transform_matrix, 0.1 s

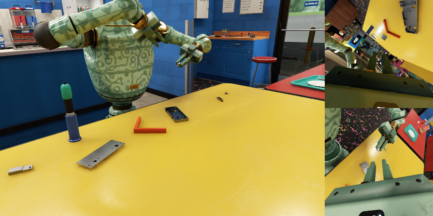R 442 -45 344, -10 77 -63, 60 55 58, 19. L 423 100 231, 10 -91 -40, 87 27 -41, 15. Base. Camera 1205 -682 411, -72 61 -35, 65 76 -3
right matrix: -0.798 0.595 -0.099 0.442 0.317 0.553 0.771 -0.045 0.514 0.583 -0.629 0.344; gripper: 0.019
left matrix: -0.484 0.869 0.098 0.423 0.303 0.272 -0.913 0.100 -0.820 -0.413 -0.396 0.231; gripper: 0.015
base: 0.000 0.000 0.000

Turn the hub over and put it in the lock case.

right matrix: -0.687 0.718 -0.112 0.450 0.251 0.380 0.890 -0.049 0.681 0.583 -0.442 0.334
left matrix: -0.592 0.798 0.108 0.433 0.075 0.189 -0.979 0.071 -0.802 -0.572 -0.172 0.257; gripper: 0.007
